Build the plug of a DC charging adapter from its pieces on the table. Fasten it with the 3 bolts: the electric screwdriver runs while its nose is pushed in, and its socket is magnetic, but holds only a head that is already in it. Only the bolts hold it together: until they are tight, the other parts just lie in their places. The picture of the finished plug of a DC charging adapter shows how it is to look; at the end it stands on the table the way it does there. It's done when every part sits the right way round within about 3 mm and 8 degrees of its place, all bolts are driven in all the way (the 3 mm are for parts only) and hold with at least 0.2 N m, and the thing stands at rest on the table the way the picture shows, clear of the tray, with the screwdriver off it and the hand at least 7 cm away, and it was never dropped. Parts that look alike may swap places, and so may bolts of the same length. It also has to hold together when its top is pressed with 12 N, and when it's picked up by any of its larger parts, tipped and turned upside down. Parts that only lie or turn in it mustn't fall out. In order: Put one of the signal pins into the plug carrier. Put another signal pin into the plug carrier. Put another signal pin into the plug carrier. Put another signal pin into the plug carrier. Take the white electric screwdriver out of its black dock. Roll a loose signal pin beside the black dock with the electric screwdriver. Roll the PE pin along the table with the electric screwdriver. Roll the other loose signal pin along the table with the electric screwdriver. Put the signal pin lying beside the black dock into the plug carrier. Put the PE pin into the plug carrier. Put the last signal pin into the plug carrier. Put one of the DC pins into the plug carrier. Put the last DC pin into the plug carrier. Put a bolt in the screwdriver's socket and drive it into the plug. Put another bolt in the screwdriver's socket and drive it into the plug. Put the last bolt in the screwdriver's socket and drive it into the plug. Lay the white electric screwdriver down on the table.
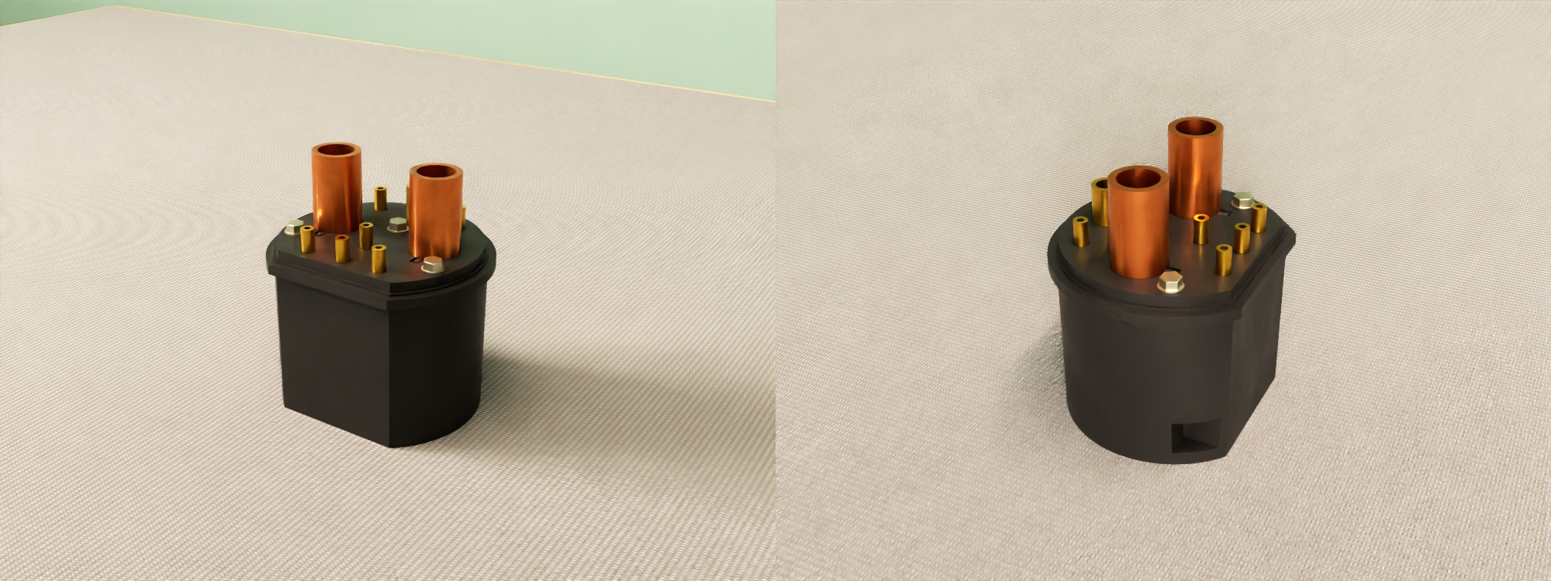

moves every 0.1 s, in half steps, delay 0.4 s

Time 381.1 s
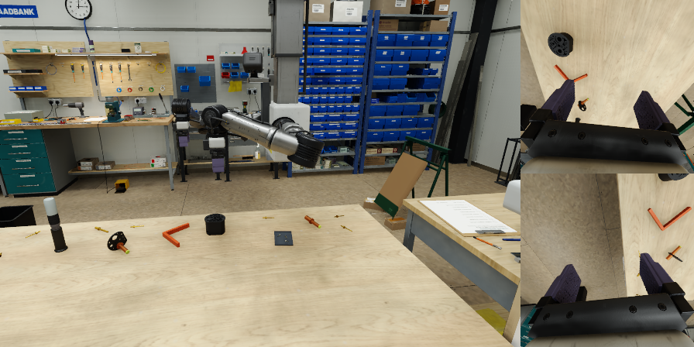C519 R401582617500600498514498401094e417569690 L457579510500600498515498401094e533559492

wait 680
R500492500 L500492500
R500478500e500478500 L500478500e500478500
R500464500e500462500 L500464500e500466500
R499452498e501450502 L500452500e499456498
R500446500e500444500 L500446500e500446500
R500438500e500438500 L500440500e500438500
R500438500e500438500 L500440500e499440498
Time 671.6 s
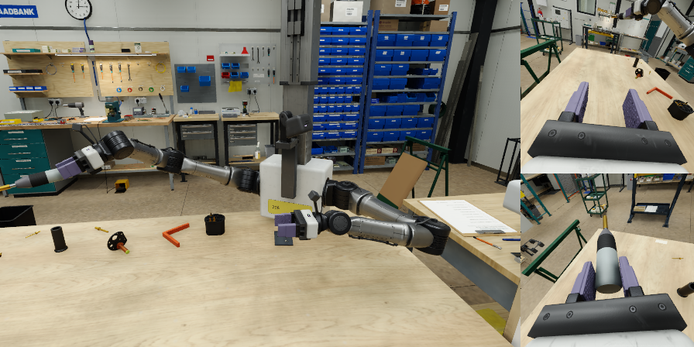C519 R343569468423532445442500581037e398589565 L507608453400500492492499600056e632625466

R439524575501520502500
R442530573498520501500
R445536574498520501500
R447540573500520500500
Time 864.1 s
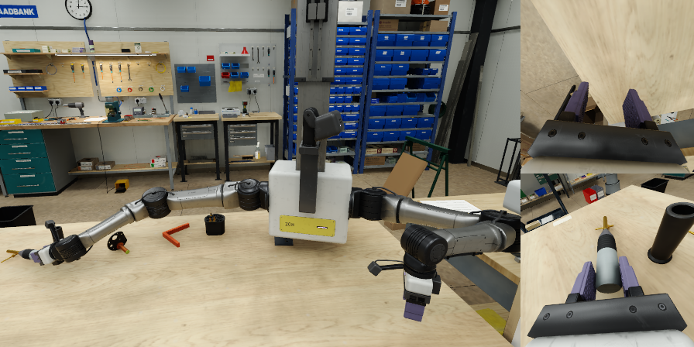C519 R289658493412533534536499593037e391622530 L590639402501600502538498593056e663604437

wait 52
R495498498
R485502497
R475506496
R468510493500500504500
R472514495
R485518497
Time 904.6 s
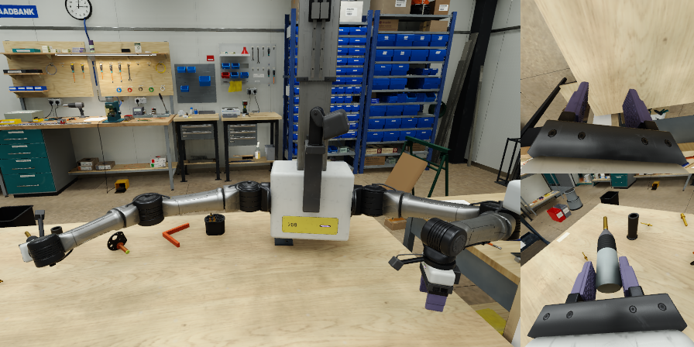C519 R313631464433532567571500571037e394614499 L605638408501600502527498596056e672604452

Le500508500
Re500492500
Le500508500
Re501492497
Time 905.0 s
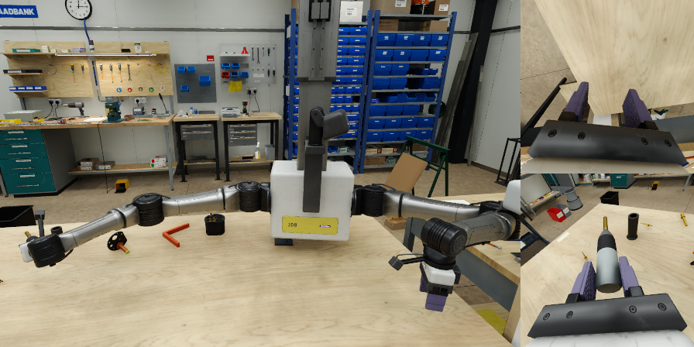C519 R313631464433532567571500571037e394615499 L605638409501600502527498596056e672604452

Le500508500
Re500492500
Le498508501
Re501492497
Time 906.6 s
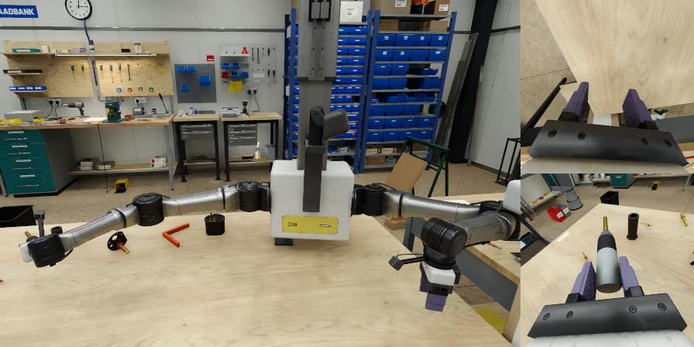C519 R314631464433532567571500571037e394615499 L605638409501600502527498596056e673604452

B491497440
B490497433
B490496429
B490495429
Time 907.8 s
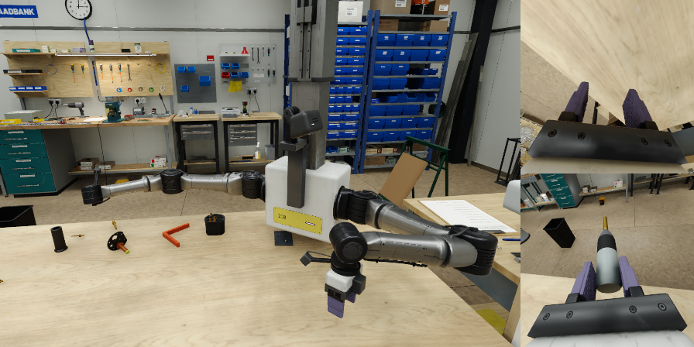C519 R307631582469532589594500533037e395616575 L544638404502600502566498575056e626605414

hold
hold
hold
hold
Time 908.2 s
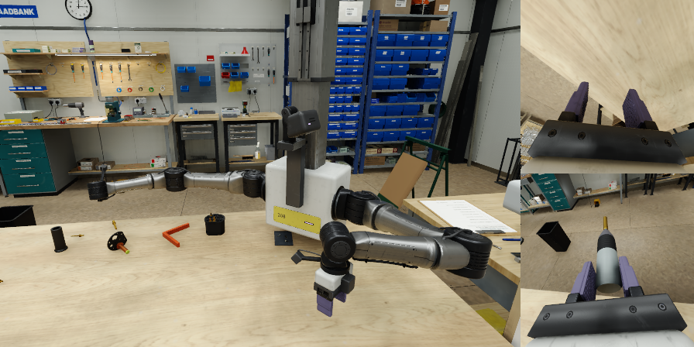C519 R309631589472532590595500530037e397616583 L541638405502600501569498573056e620605411

hold
hold
hold
hold
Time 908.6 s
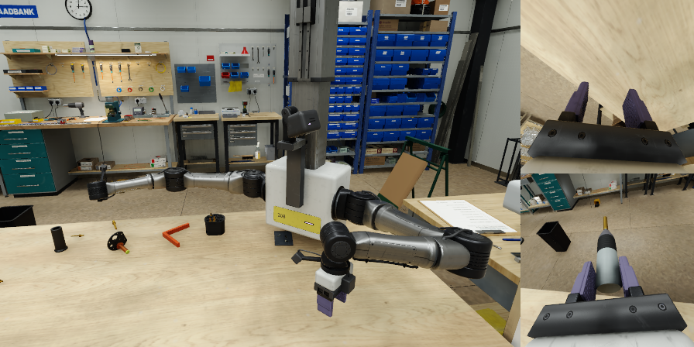C519 R309631590472532590595500530037e397616583 L541638405502600501569498573056e621605411

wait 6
R499498498
R497498490503494501500
R495498480503484501500
R495498466501474502500e506492527
R493498454500468500500 Le500500500
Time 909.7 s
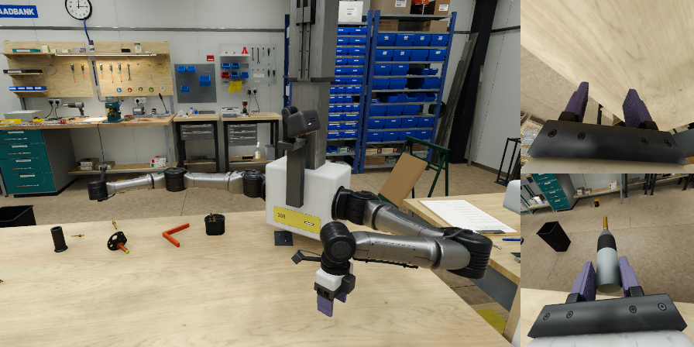C519 R309631590472532590595500530037e397616583 L541638405502600501569498573056e621605411

R490498449502464499500e506496524
R489498444503462501500
R489496444501462502500
R489498444500462500500
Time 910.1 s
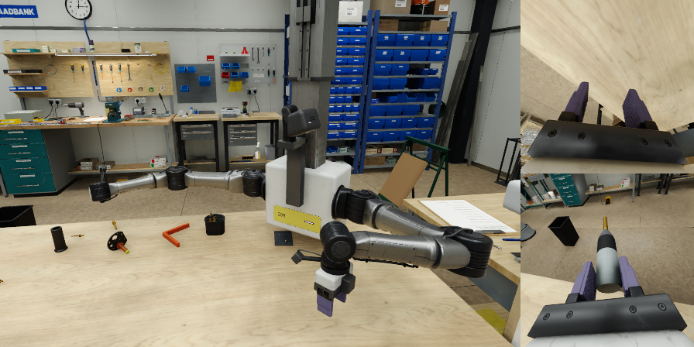C519 R308631584459532585590501543037e398615586 L541638405502600501569498573056e621604411

R490496446500464500500
R490496446503464501500
R491496443503462501500
R493496442501462502500
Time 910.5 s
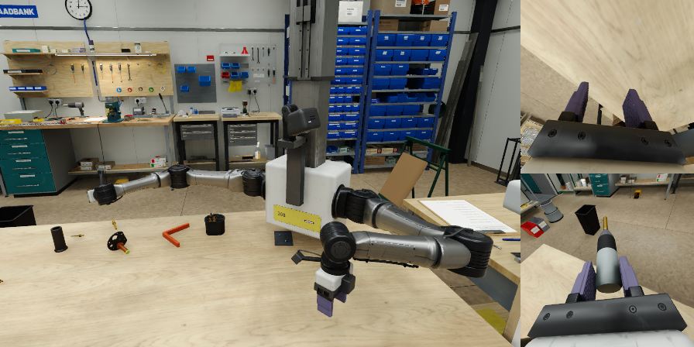C519 R306631572437532570574500567037e399615591 L541638405502600501569498573056e621604411

R494496444501462502500
R495496446501462502500
R496496443501462502500
R496496440501464502500
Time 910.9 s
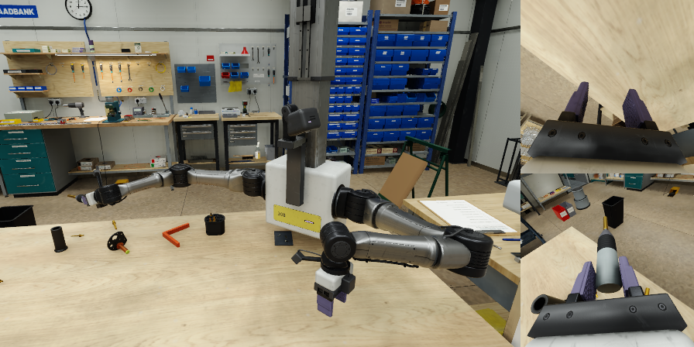C519 R304631559420533550552499585037e400615594 L541638405502600501569498573056e621604411

R495496441501464502500
R493496442498462501500
R494496444498462501500
R497496445501462502500
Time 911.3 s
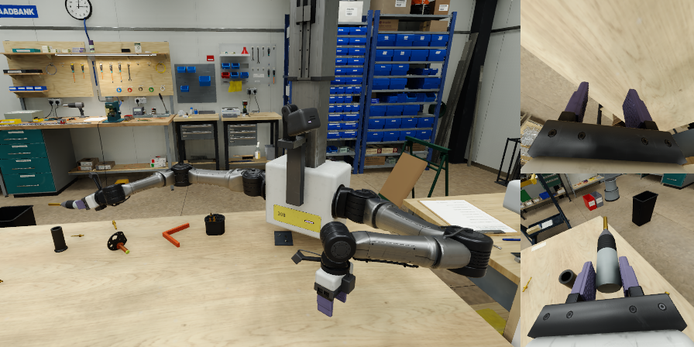C519 R303631547409533525526499597037e401615596 L541638405502600501569498573056e621604411

R497496445501462502500
R497496442499464503500
R497500442499464503500
R498508439501462502500
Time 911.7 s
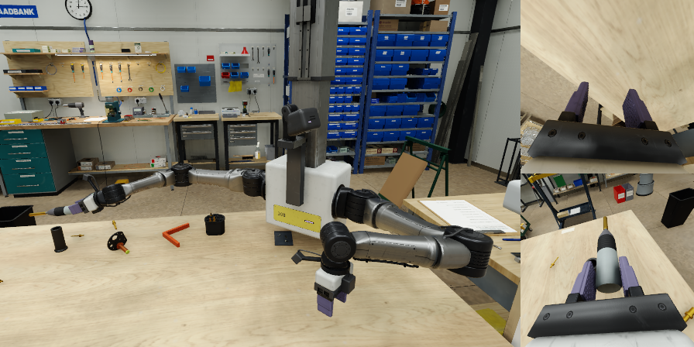C519 R302631534406533498498500600037e401615596 L541638405502600501569498573056e621604411

R497524442501462502500
R499540441498464501500
R498560444498468501500
R497572449498474501500e490514462
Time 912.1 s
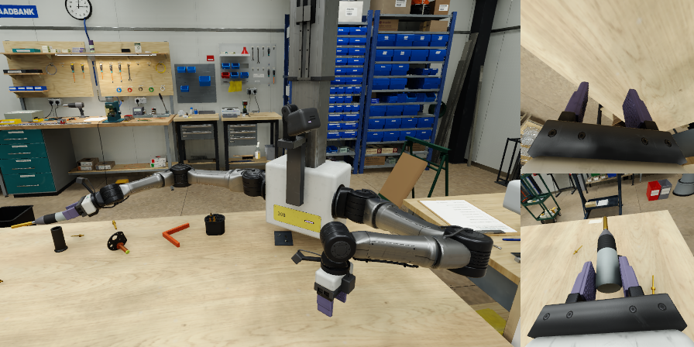C519 R302631521410533471469499595037e400615595 L541638405502600501569498573056e621604411

R496580456499478503500
R496572463499484503500
R497554474500490500500
R497530486500494500500
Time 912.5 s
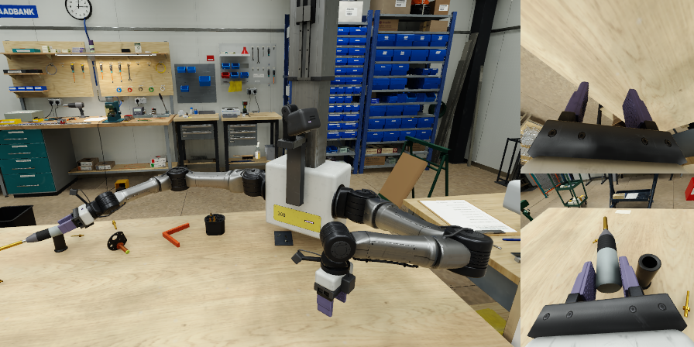C519 R302642508421533449446499584037e398617589 L541638405502600501569498573056e621604411

R496508493
R496500500
hold
R497496499497500502500
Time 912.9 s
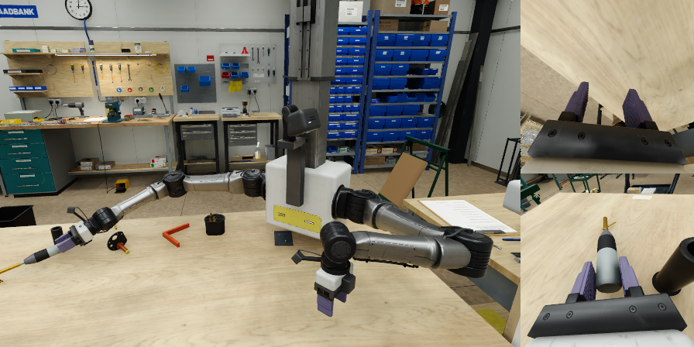C519 R302656501427534440437499577037e397621581 L541638405502600501569498573056e621604411

R497496499
hold
hold
hold
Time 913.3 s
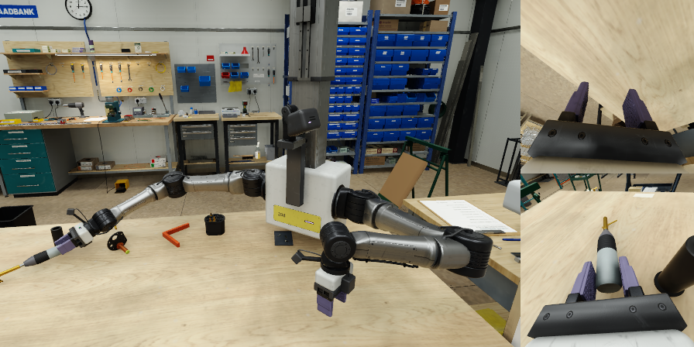C519 R302657501427534440436499577037e396621579 L541638405502600501569498573056e621604411

hold
R497496499497498502500
hold
hold
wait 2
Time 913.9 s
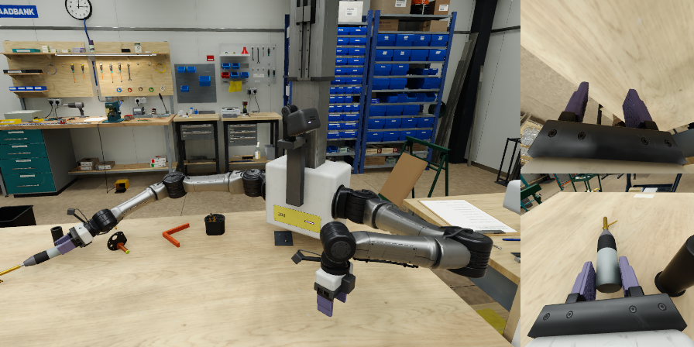C519 R302657501427533440436500577037e396621580 L541638405502600501569498573056e621604411

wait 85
R496498500
R489502497
R476502495
R467502493498502501500
R461504496
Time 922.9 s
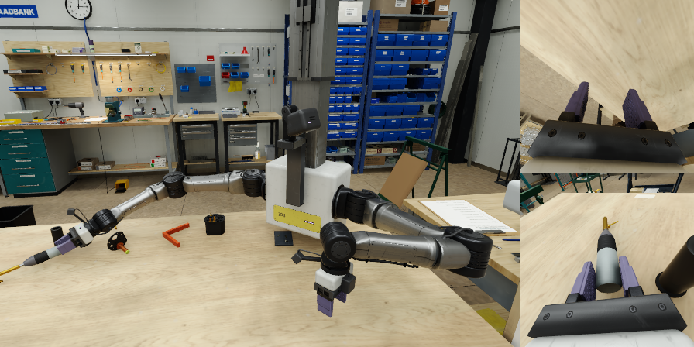C519 R302657501428532439436500577037e396621580 L541638405502600501569498573056e621604411

R471508498
R484510500
R497516502501500502500
R499514503
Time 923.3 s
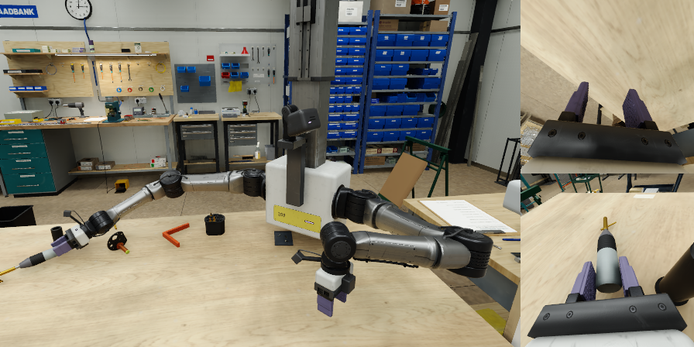C519 R297659500427532439436500577037e395618573 L541638405502600501569498573056e621604411

R504506503499494503500
R513500502498486501500
R519498505500482500500
R521498509500480500500
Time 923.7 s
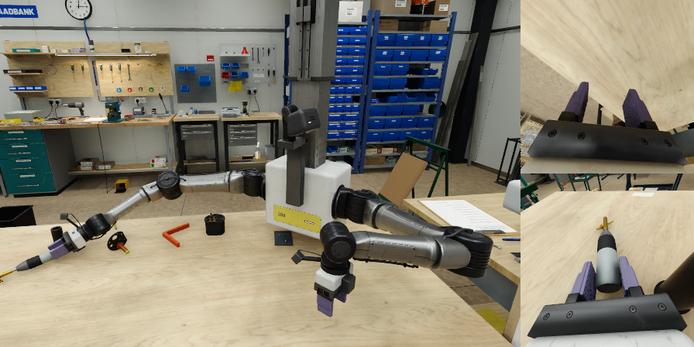C519 R295662500427533440436500577037e395617566 L541638405502600501569498573056e621604411

R521496513498478501500e502494524
R525496511498476501500
R528496505499474503500e501502522
R532496491498472501500 Le500494500
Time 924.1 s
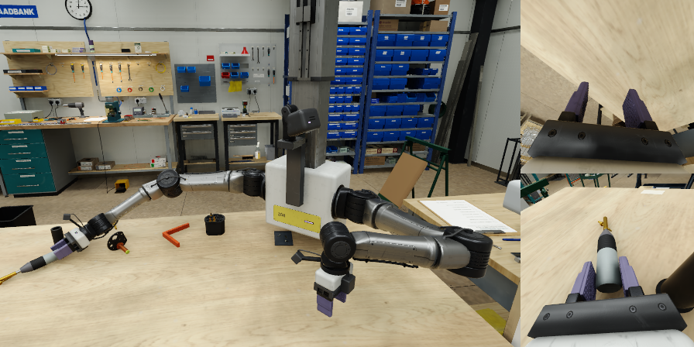C519 R298663501434532432428500570037e395616567 L540638405502600501569498573056e621604411

R532498480498474501500e501504502
R532494475498476501500 Le502492499
R532500480500478500500e499504503
R531492482498480501500
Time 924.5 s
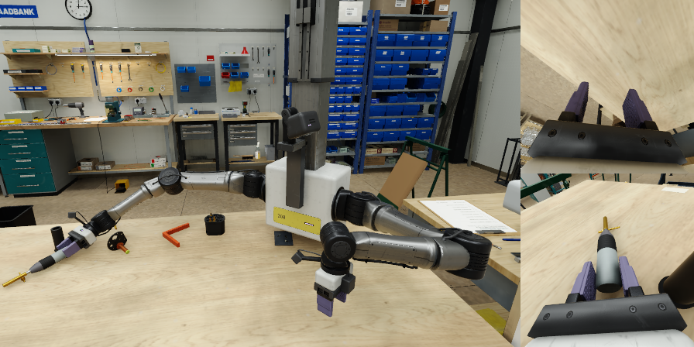C519 R304663502448532421416499555037e395614572 L541638405502600501569498573056e620605411

R528500489498482501500
R522486490497484502500
R512482493498490501500
R503474496498496501500
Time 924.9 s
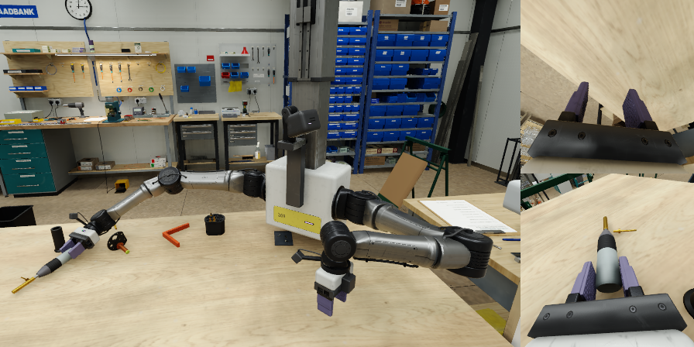C519 R312663497463533413408500539037e395613571 L541638405502600501569498573056e620604411

R503472501
R510474501
R521478504
R537480509
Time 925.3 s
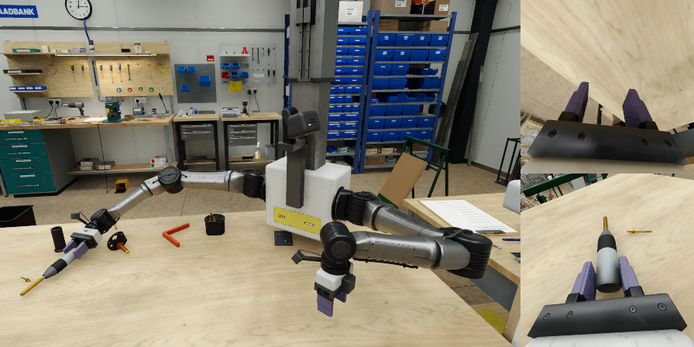C519 R316660496471533410405499530037e395613572 L541638405502600501569498573056e620605411

R543484511
R536488507
R524492502
hold
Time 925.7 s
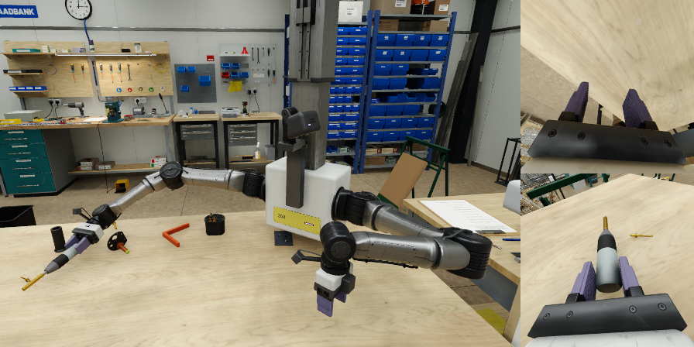C519 R319656496471533410405499530037e396609577 L541638405502600501569498573056e620605411

hold
hold
hold
hold
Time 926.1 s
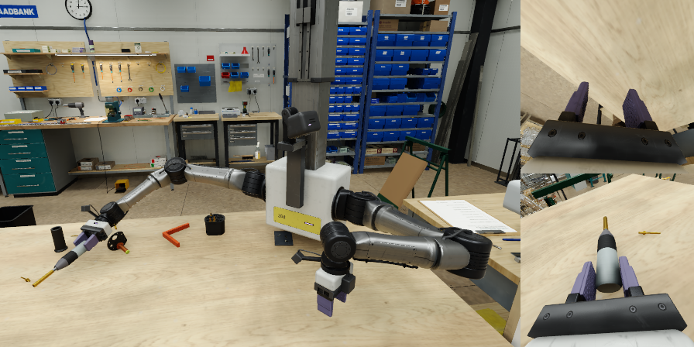C519 R326654498471533410405499530037e398607586 L541638405502600501569498573056e620605411

R500496500
hold
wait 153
R498498501
R490498508497504499500
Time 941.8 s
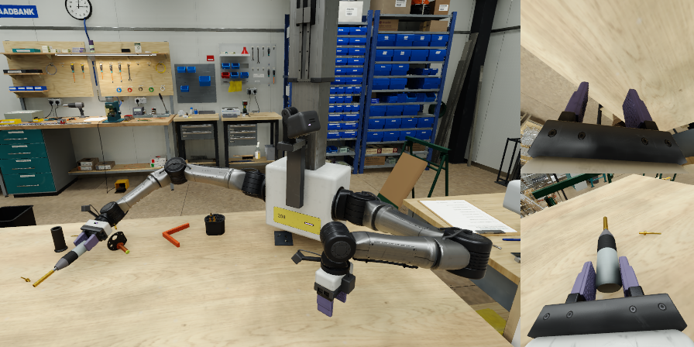C519 R326654498471533410405499530037e398606587 L541638405502600501569498573056e620605411

R478500514497508499500
R463504528498512501500
R450506537498518501500
R446506542498520501500
R447506541498520501500
R456504532498516501500
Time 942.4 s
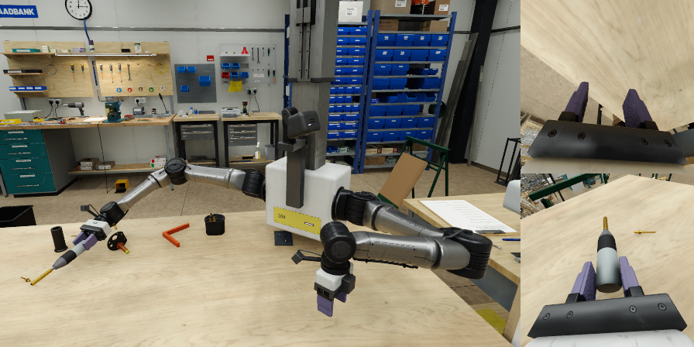C519 R323654500468532411406500534037e398607587 L541638405502600501569498573056e620605411

R469502522498512501500
R485500511
hold
R498496501
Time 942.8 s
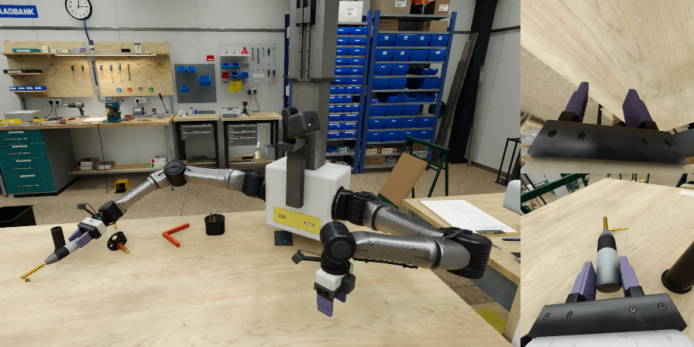C519 R312656509456532416412500547037e398609586 L541638405502600501569498573056e620605411

hold
hold
hold
hold
hold
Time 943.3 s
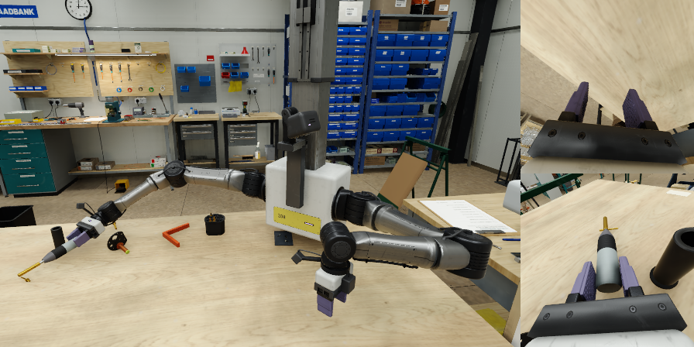C519 R309657511453532418413500550037e397610585 L541638405502600501569498573056e620605411

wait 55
R497502499
R494510497
R494518497
R496518497498502501500
R500516500
R501514502498500501500e499516503
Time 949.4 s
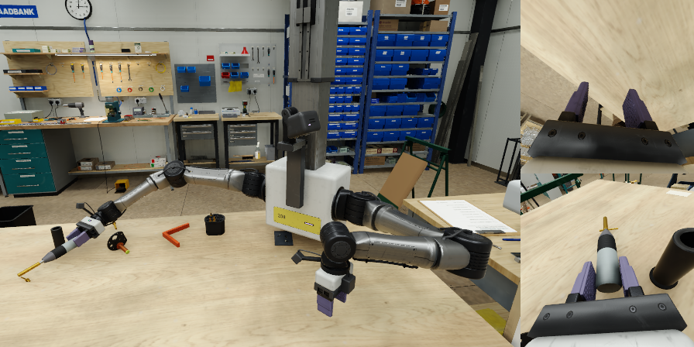C519 R309657511453532418413500550037e397610585 L541638405502600501569498573056e620605411

R504510500498496501500
R512502493498490501500
R516498500500484500500
R514498513500476500500
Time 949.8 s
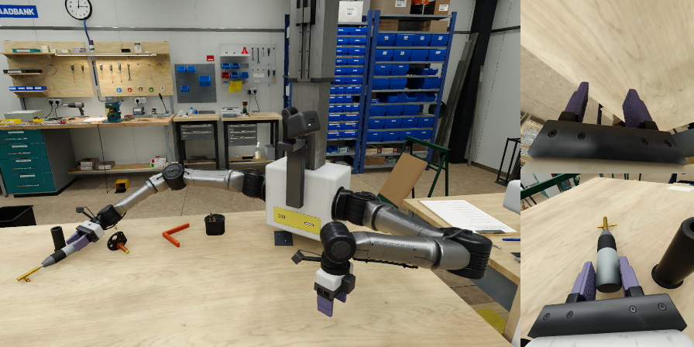C519 R309661510452532418414500551037e397612583 L541638405502600501569498573056e620605411

R515498519500472500500
R523498512500474500500
R523492503500480500500
R513482499
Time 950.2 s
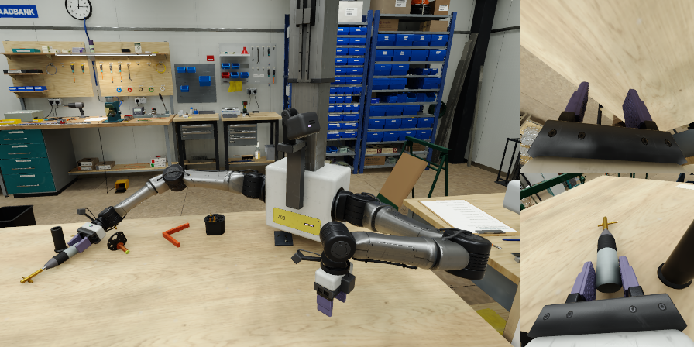C519 R311662510458531415411500545037e397614583 L540638405502600501569498573056e620605411

R503474498498498501500
R497470499
R491466500
R487460501
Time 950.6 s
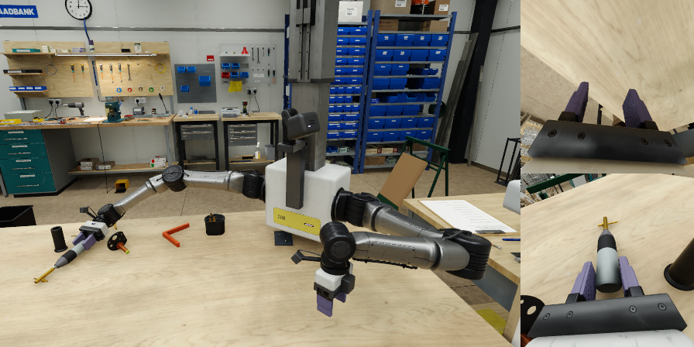C519 R315662513474532409404500527037e397614582 L540638405502600501569498573056e620606411

R484462500
R485466502
R488476502
hold
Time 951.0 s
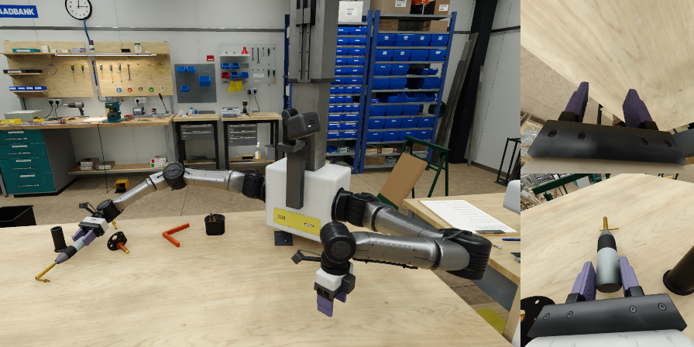C519 R315656512475532409404500526037e397611583 L541638405502600501569498573056e620606411

hold
hold
hold
hold
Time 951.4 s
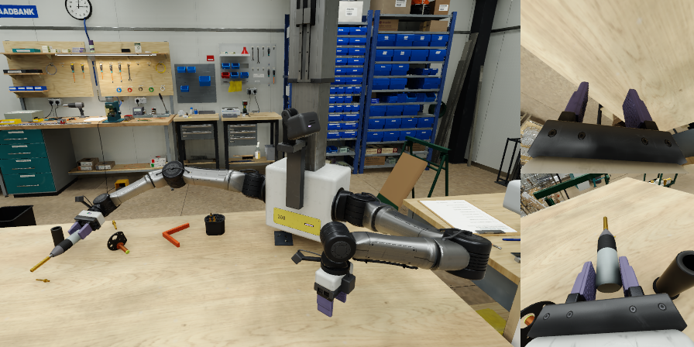C519 R313650513475532409404500526037e397610582 L541638405502600501569498573056e620606411

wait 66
R499494498 L500496500
R499486498 L500490500
R500478500e499480498 L497480499e500480500
R498468501e499468498 L497472499e500466500
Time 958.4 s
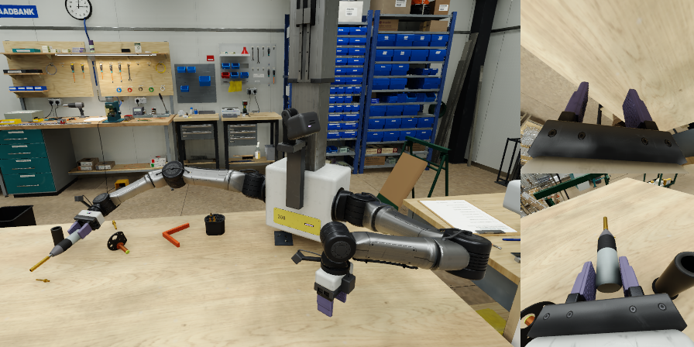C519 R312650513475532409404500526037e397610581 L541638405502600501569498573056e620606411

R497458499e499462498 L497462499e500458500
R498456501e500458500 L500458500e500456500
R500446500e500450500 L500448500e500448500
R500438500e500440500 L500442500e500442500
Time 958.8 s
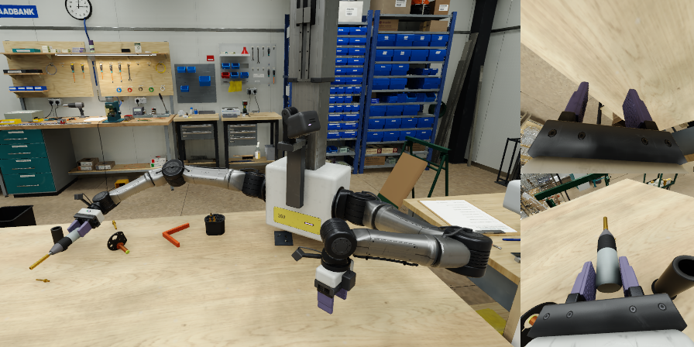C519 R313647513475532409404500526037e397608581 L541635405502600501569498573056e620604411

R498434501e499434498 L497436499e499436498
R498430501e499426498 L497432499e501430497
R500426500e498416497 L498428501e501426497
R500422500e497406495 L500426500e502424495
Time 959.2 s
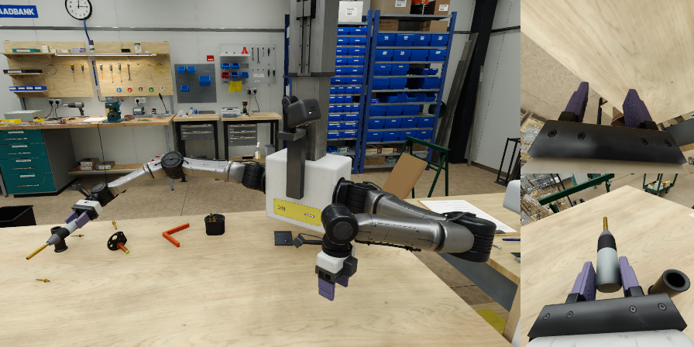C519 R313636513475532409404500526037e397598581 L541625405502600501569498573056e620594411

R501422502e495398491 L500426500e501424493
R501422502e496390489 L499424498e501422490
R500424500e495384487 L497426499e502422487
R500428500e494378485 L500428500e503424485
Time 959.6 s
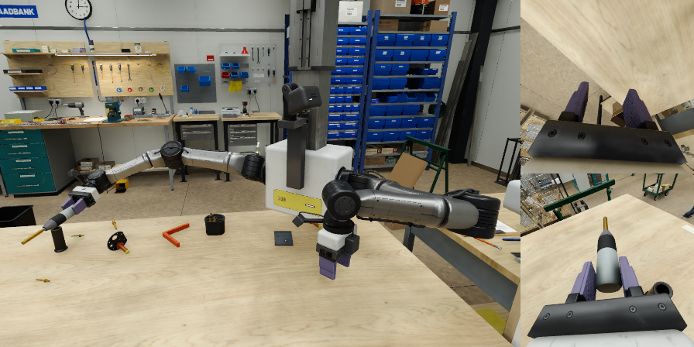C519 R312621513475533409403500526037e397586582 L541609405502600501569498573056e620579412

R501430502e493374483 L500432500e504426482
R502436503e492370486 L500436500e504430479
R504442503e492370486 L498444501e503436477
R504448503e493370488 L498450501e505440476
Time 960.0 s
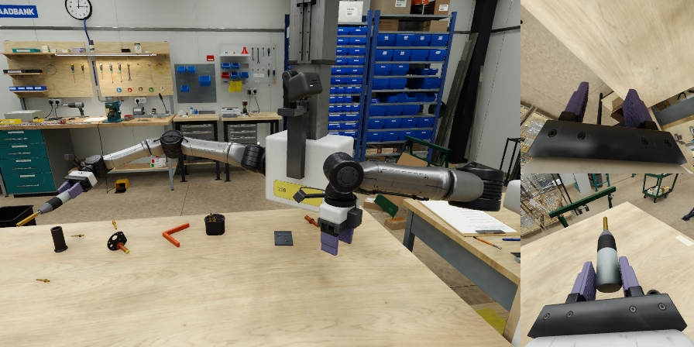C519 R312605512476533409403500526037e398574583 L540593405502600501569498573056e620563413

R504454503e493374488 L500456500e504448475
R504462503e491382489 L500464500e506456474
R504472503e491392489 L500474500e505466476
R505482504e493406488 L500484500e505474476
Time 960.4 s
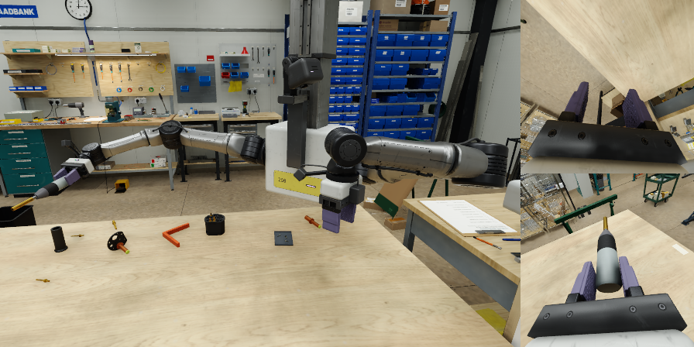C519 R312592512476532408403500525037e398563583 L540580405502600501569498573056e620550414

R502492503e492422486 Le504486479
Re493438483 Le504494482
Re493446483 Le503496485
Re493442483 Le503494485
